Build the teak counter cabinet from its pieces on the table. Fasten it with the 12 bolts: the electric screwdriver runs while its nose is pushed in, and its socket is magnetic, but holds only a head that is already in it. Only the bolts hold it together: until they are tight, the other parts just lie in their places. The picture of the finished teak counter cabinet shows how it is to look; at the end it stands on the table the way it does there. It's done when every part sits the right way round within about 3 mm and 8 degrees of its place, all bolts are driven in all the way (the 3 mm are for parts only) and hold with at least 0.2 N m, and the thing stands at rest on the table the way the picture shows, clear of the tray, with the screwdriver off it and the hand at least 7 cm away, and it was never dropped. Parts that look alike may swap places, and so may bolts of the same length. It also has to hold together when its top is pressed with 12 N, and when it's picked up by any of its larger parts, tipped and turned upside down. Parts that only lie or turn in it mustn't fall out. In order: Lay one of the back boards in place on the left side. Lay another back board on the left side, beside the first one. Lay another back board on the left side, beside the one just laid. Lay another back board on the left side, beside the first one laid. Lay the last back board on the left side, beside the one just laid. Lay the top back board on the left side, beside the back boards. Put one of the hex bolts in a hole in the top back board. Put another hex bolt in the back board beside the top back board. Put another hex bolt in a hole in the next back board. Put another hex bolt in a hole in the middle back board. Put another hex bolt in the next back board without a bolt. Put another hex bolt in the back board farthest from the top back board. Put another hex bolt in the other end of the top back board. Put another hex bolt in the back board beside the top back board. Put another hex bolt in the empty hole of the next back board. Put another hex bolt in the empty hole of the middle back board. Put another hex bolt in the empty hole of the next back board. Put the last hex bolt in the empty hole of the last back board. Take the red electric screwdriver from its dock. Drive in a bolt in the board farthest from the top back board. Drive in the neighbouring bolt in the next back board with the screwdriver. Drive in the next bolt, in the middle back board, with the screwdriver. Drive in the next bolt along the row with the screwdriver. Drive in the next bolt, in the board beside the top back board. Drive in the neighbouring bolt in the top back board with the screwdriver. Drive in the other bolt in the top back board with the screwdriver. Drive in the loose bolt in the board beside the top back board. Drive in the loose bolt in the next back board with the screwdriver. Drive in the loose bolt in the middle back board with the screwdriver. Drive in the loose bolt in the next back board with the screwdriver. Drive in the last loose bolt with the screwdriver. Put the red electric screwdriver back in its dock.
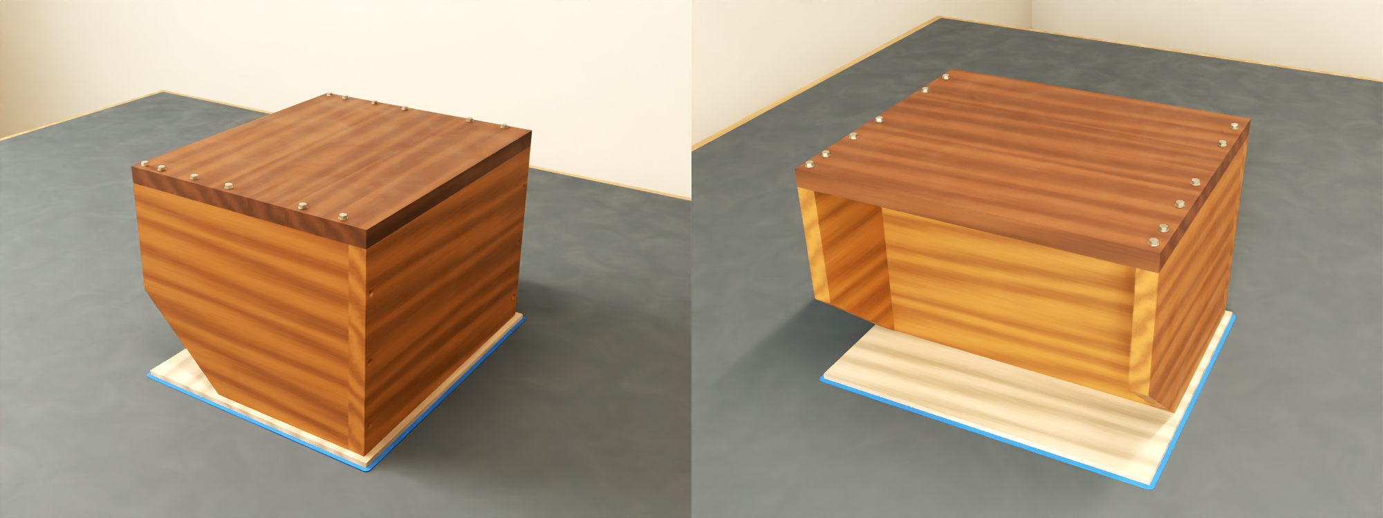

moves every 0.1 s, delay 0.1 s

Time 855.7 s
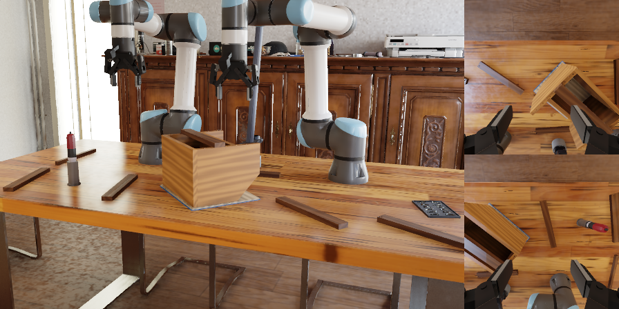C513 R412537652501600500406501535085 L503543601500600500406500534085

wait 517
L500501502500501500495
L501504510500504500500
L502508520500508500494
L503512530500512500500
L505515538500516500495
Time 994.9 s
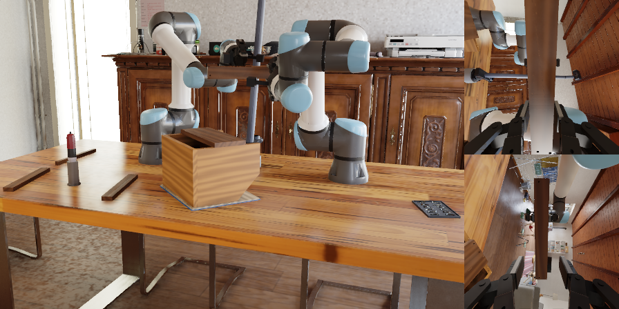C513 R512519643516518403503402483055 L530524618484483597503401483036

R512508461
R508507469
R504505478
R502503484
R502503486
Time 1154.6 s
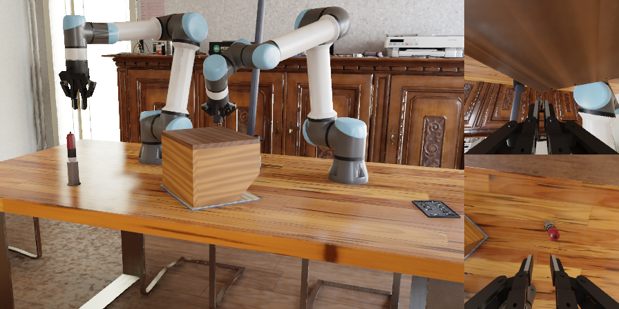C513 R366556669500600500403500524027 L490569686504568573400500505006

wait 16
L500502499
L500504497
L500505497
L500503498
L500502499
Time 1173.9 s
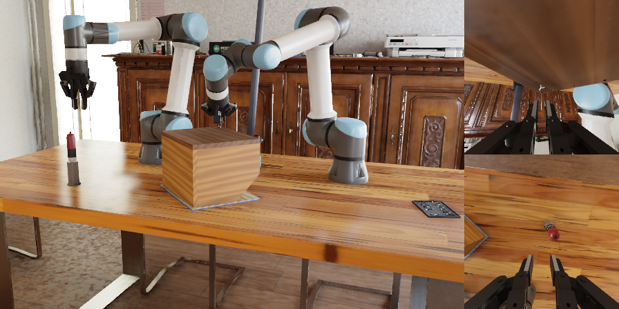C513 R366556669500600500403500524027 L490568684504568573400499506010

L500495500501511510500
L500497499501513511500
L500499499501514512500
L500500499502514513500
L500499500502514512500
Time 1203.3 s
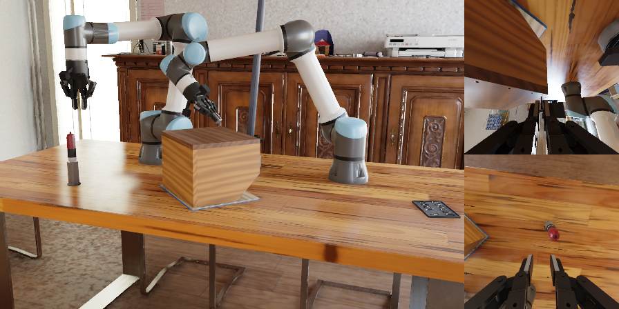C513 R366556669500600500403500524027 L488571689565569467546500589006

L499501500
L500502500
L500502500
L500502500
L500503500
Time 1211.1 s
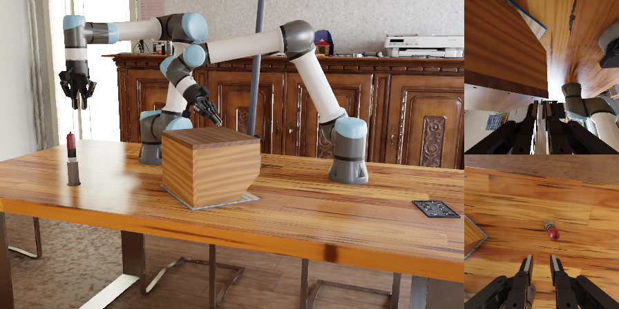C513 R366556669500600500403500524027 L487572689564569467546500589010

L501474500
L502464499500500501500
L511461493501499503500
L525463484503498506500
L536473477504497508500
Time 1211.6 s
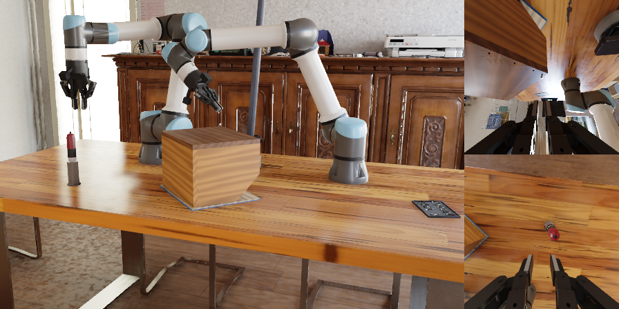C513 R366556669500600500403500524027 L489558688563571467545501589010

R500500499 L540485473504497509500
L542495471504496510500
R500500500 L542500470504496510500
L543503471504497510500
L543505472504497511500
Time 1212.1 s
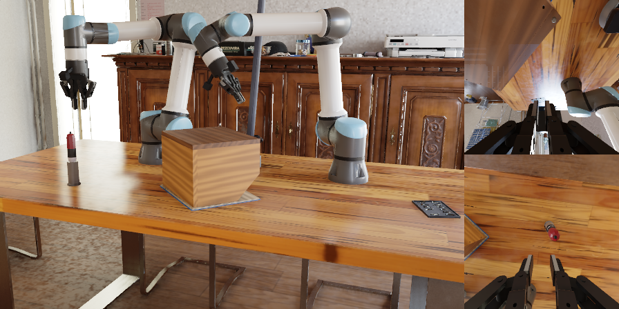C513 R366556669500600500403500524027 L511550674552582478539501592010

L543506473504496511500
L545508472504496511500
L544509472503497511500
L544510472503497511500
L544511473503496510500
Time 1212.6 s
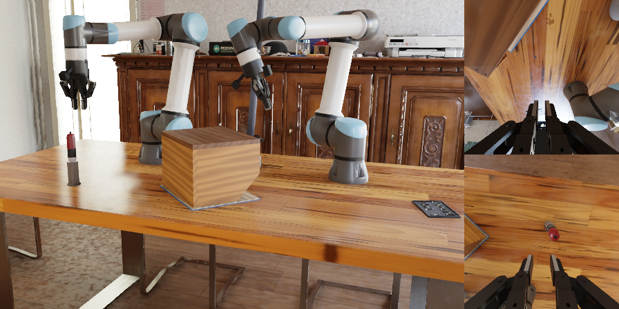C513 R366556669500600500403500524027 L535555658535593488532500595010

L545510473502496510500
L545511472502496510500
L543512472502496510500
L543513473502496510500
L545513473502496510500
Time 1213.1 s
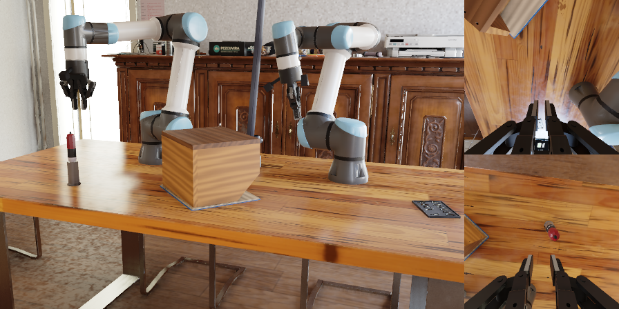C513 R366556669500600500403500524027 L559561643517598497525499597010

L545513473502496510500
L545513474502496510500
L546514474501496510500
L547515474501496510500
L546515476501496510500
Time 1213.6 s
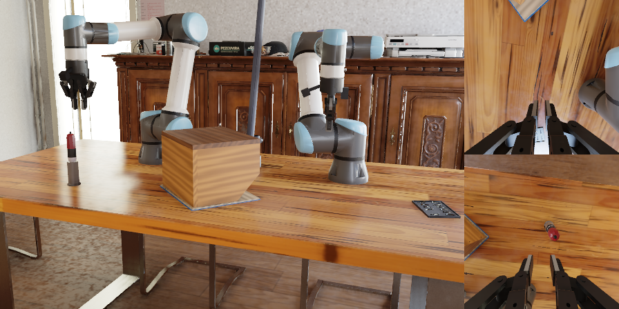C513 R366556669500600500403500524027 L583569629497600502518499598010

L545516477501496510500
L545516478501496510500
L546515479501496510500
L547514480501496510500
L547514481500496511500
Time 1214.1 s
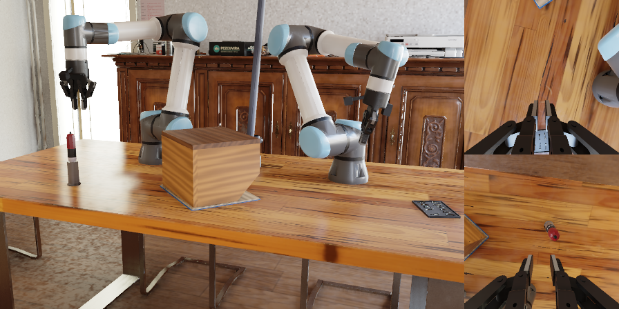C513 R366556669500600500403500524027 L608577617476597503511499599010

L547516481500496511500
L544518483500497510500
L545520484500497511500
L545521484500496511500
L544524484500496510500
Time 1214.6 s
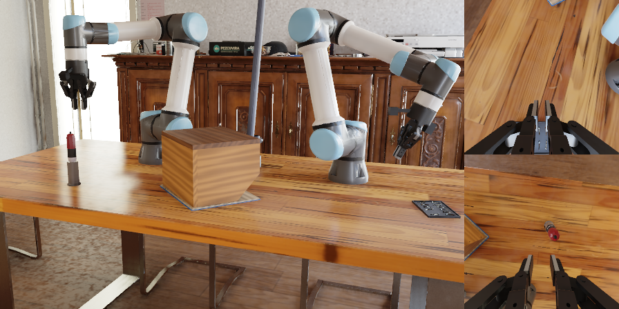C513 R366556669500600500403500524027 L633586607456590502504500600010

L542528486500497509500
L537534488500497509500
L531540491500497507500
L521542494500498505500
L509540497
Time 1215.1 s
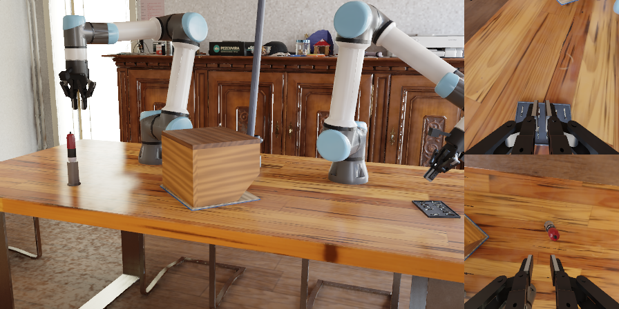C513 R366556669500600500403500524027 L655603600440580499498499600010

L502534499
L499524500
L499515500
hold
R500500500
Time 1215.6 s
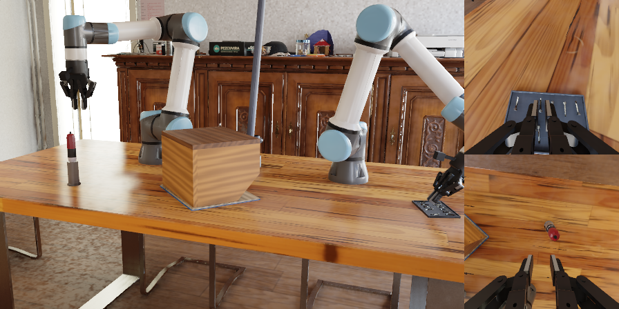C513 R366556669500600500403500524027 L658619599438579499498499600010

L500500500
hold
hold
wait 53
L500502500
L500505500
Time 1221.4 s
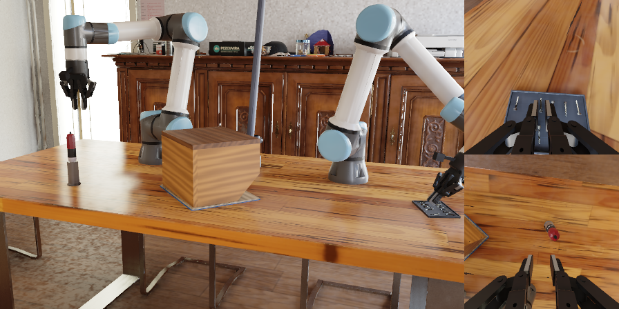C513 R366556669500600500403500524027 L658619599439579499498500600010

L499508500500499501500
L500507500
L500505500
L500504500
L500503500
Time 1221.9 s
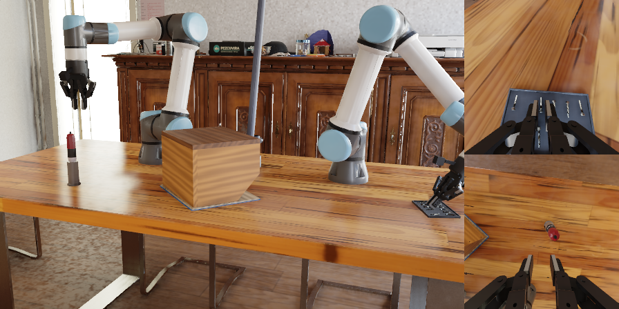C513 R366556669500600500403500524027 L657622599438578498497500600010

L500502500
L500502500
hold
L500501500
hold
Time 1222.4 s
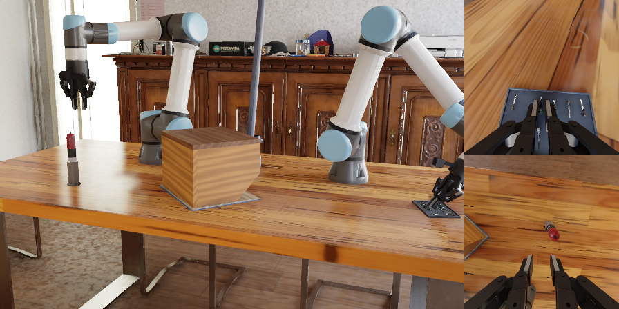C513 R366556669500600500403500524027 L658624599438578498497500600010

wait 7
L500501500500500499495
L500501500500500499495
L500501500500500500495
hold
hold
hold
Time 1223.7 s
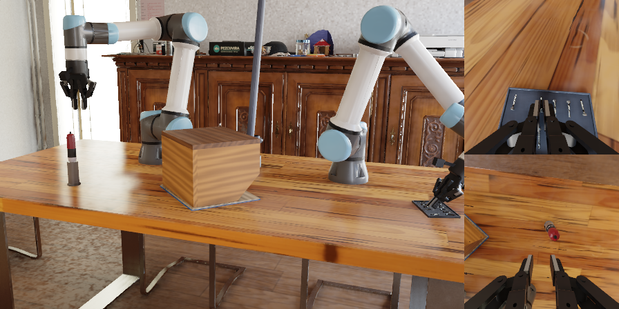C513 R366556669500600500403500524027 L658624599438579498497500600006

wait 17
L500499500
L500490500
L500478500
L498466500500500499500
L493460502501499498500
L484457506504497497500
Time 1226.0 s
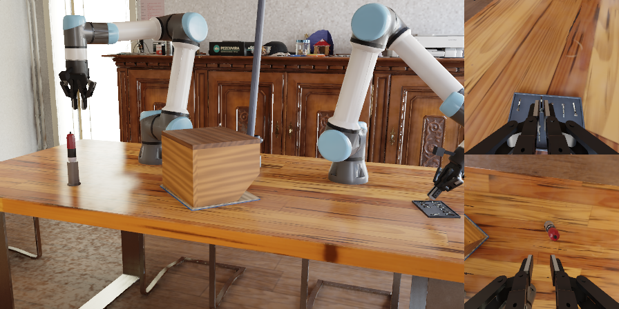C513 R366556669500600500403500524027 L657613599439580498496500600006

L474459510506495496500
L465463512508493494500
L459469514509492493500
L457474516510492493500
L456476516510492493500
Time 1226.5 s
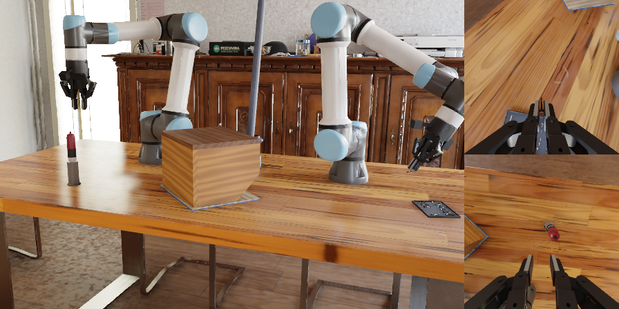C513 R366556669500600500403500524027 L640593605449586502483488598006

L457479517510492493500
L458481519510491492500
L457482520511491492500
L456483519511491493500
L454484518510491493500
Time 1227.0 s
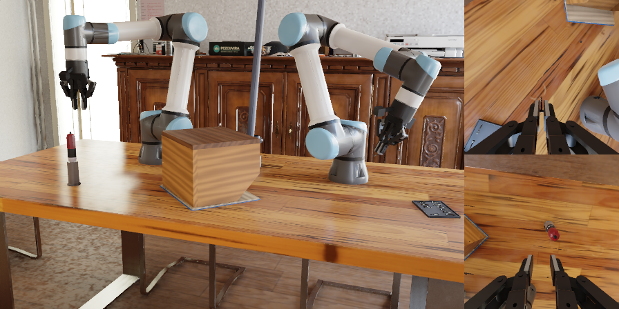C513 R366556669500600500403500524027 L616582615462592511465475590006

L452485520510491492500
L454485521510491492500
L455484522509491492500
L455484523509491493500
L454485524510491493500
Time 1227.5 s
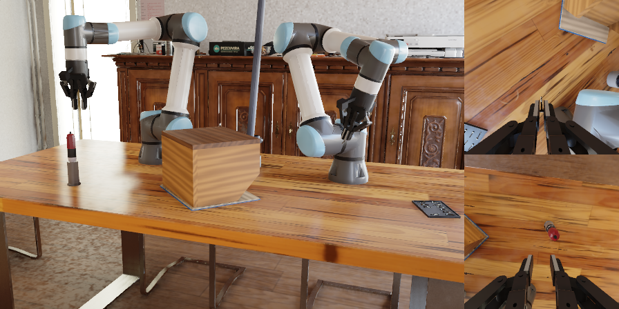C513 R366556669500600500403500524027 L591574627474594521445468577006

L455486523510491493500
L455486522509491493500
L455487522509491493500
L454487522510490493500
L455486523509490494500
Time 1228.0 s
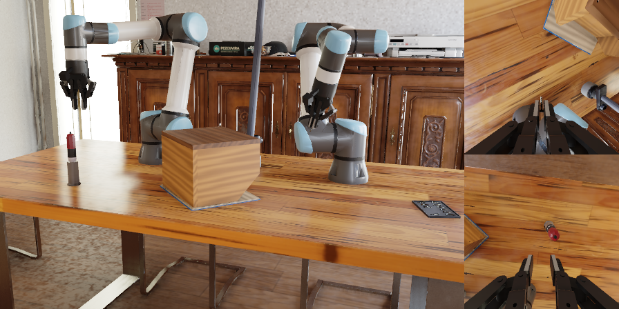C513 R366556669500600500403500524027 L567566640484593533428466561006

L453485524509490493500
L453485525509491493500
L454486524510491493500
L454487524510490493500
L454488524509490493500
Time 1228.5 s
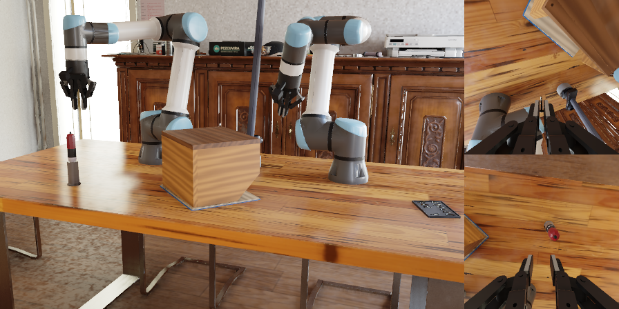C513 R366556669500600500403500524027 L542558653492589545414471541006

L454488524509490493500
L453488524510490493500
L454490523510490493500
L453492524509490492500
L453494524509490492500
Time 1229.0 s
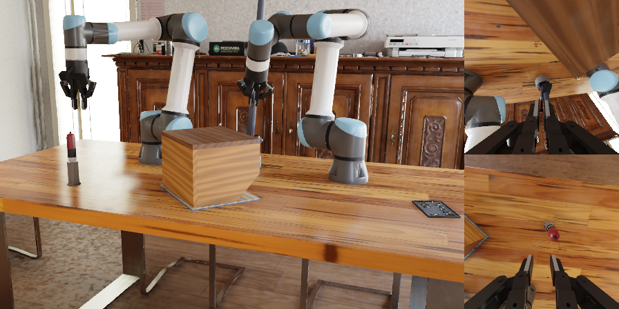C513 R366556669500600500403500524027 L518552666496582557404481521006

L452495524510490492500
L453498525510490492500
L454504525509490492500
L458518521508491493500
L467530515507493495500
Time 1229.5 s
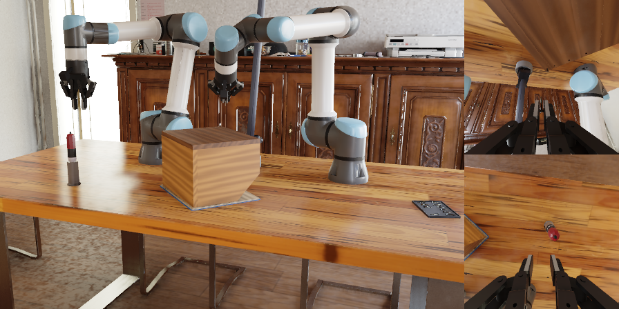C513 R366556669500600500403500524027 L493551680499573568400496502006

L480535509505496497500
L492533502503498499500
L498527499
L499520499
L500510499
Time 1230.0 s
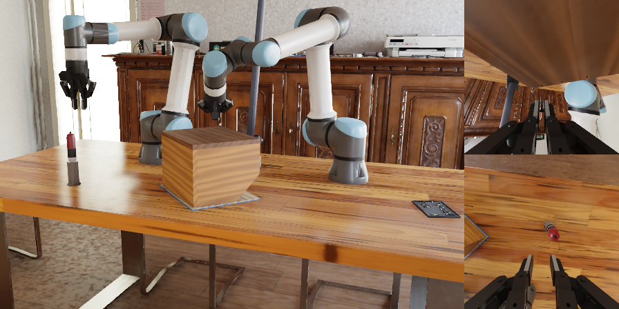C513 R366556669500600500403500524027 L486567683499569573400501497006

L500503499
hold
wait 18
L500501499
L500503498
L499505498
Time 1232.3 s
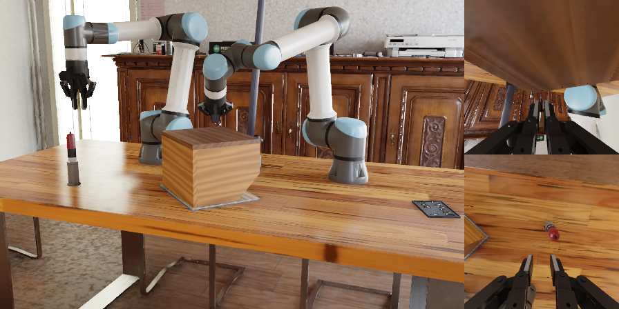C513 R366556669500600500403500524027 L486569683498569572400500497006

L499505499
L500504500
L500502500
L500502499
hold
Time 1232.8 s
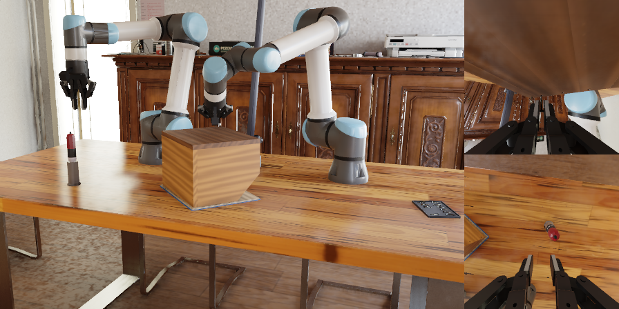C513 R366556669500600500403500524027 L486571683498569573400501497006

L500501500
L500502500
L500503500
L500503500
L500502500
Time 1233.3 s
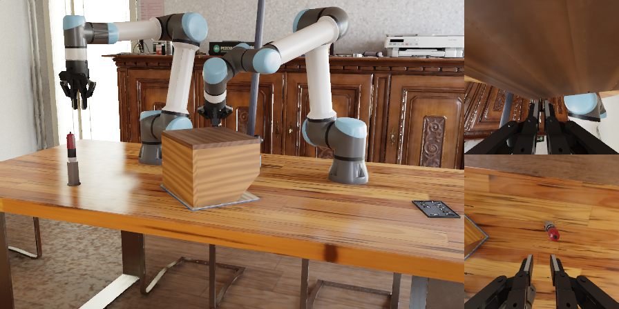C513 R366556669500600500403500524027 L486572682498569573400501497006

hold
hold
hold
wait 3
L500500500500500500504
hold
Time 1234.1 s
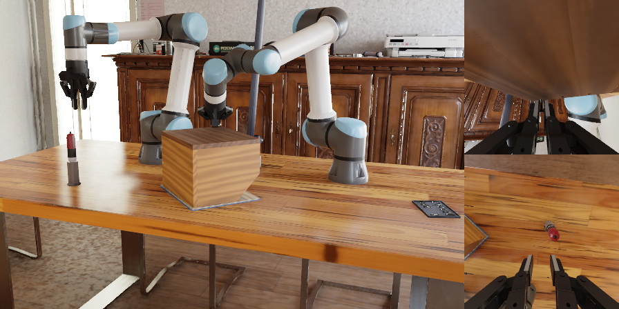C513 R366556669500600500403500524027 L486572682498569573400500497011

hold
hold
hold
hold
hold
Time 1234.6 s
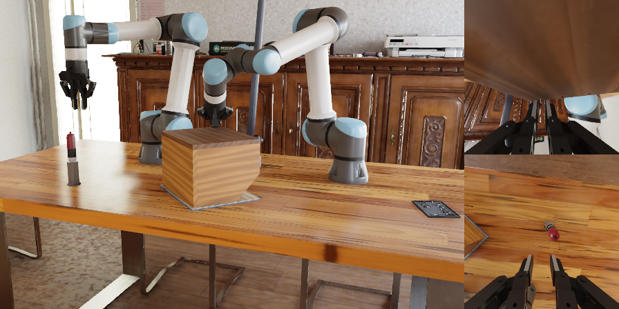C513 R366556669500600500403500524027 L486572682498569573400500497010

hold
hold
hold
hold
hold
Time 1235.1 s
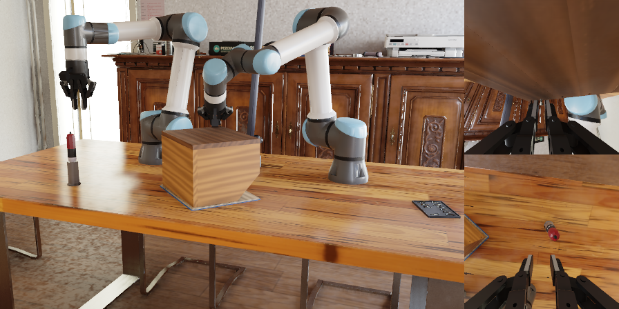C513 R366556669500600500403500524027 L486572682498569573400500497010

hold
hold
hold
hold
hold
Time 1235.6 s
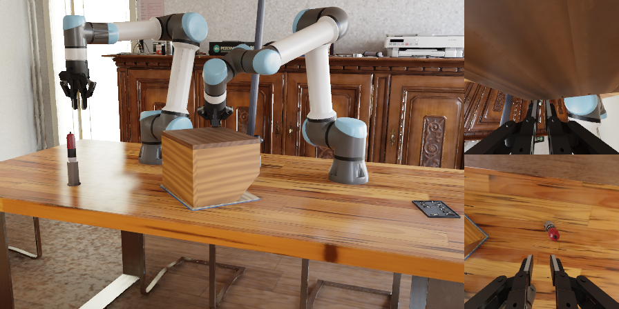C513 R366556669500600500403500524027 L486572682498569573400500497010

hold
hold
hold
hold
hold
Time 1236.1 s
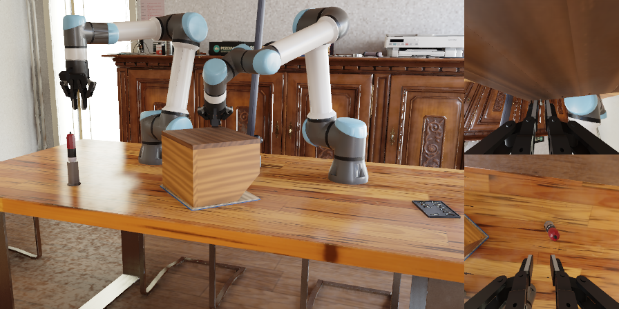C513 R366556669500600500403500524027 L486572682498569573400500497010

hold
hold
hold
hold
hold
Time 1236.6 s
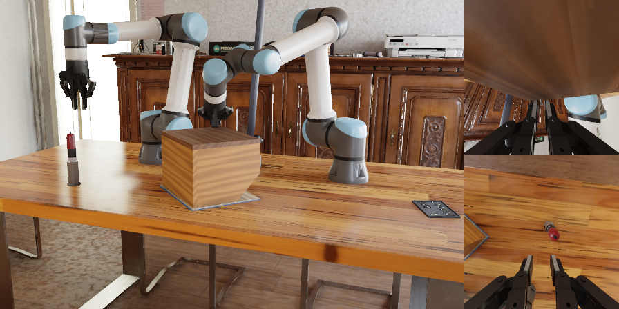C513 R366556669500600500403500524027 L486572682498569573400500497010

hold
hold
hold
hold
hold
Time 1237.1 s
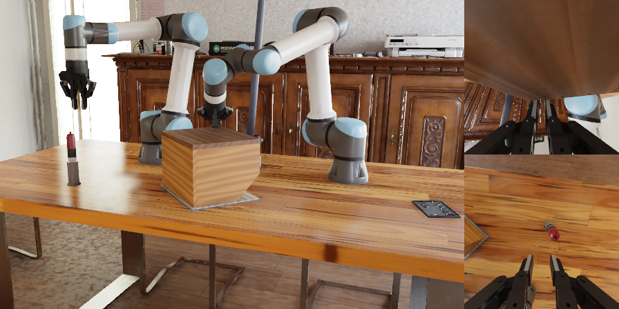C513 R366556669500600500403500524027 L486572682498569573400500497010

hold
hold
L500499500
L500491500
L500481500
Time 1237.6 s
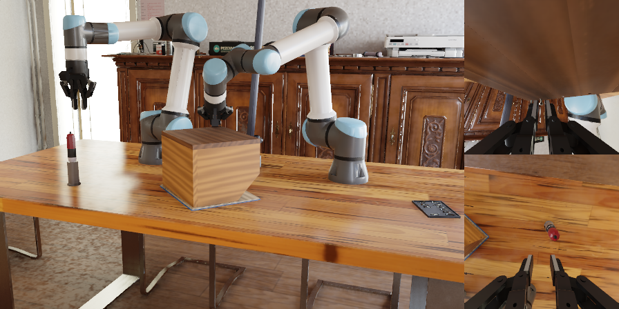C513 R366556669500600500403500524027 L486572682498569573400501497010

L501470499499500500500
L504464497499499499500
L516464491497496497500
L530472484494493494500
L540484481492492492500
